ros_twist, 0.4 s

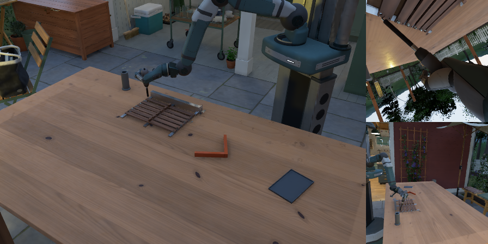R 660 -382 183, 44 -88 16, 85 35 -39, 0, tips 35 64 103, 20 38 67, 6 36 69. Base. Camera 1239 1015 880, -43 -71 -55, -85 52 -1

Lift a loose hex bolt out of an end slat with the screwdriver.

twist: {linear: {x: 0.000, y: 0.000, z: 0.000}, angular: {x: 0.00, y: 0.00, z: 0.00}}
gripper: {position: 0.000}
thumb: {thumb_x: 0.000, thumb_y: 0.000, thumb_z: 0.000}
index: {index_x: 0.000, index_y: 0.000, index_z: 0.000}
middle: {middle_x: -0.004, middle_y: 0.000, middle_z: -0.002}
cmd_vel: {linear: {x: 0.000, y: 0.000}, angular: {z: 0.000}}
